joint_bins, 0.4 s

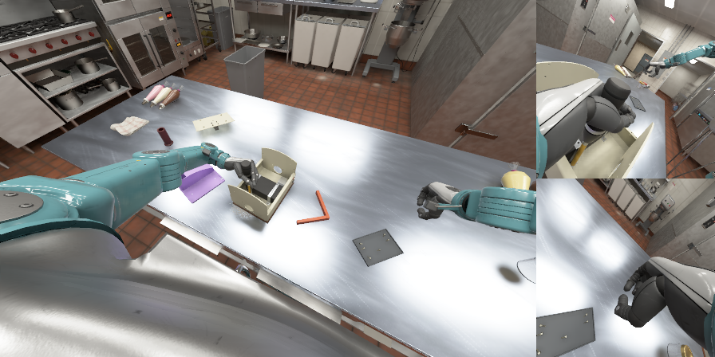R joints 116 42 -146 107 40 -37 98, 519 -262 204, 0 0 -100, 100 0 0, 2, tips 18 34 106, 18 60 108, 6 43 74. L joints 51 33 -74 25 -21 94 131, 425 237 153, -59 -76 -25, -78 62 -6, 0, tips 15 -44 122, 21 -48 125, 5 -41 121. Torso joints 384. Base. Head 25 53. Camera 111 32 672, 55 26 -80, 43 -91 0

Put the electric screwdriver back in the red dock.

128 128 128 128 128 128 128 6 128 128 128 128 128 128 128 128 128 125 156 130 183 131 104 142 0 128 128 128 128 128 128 128 128 128 128 128 128 128 128 128
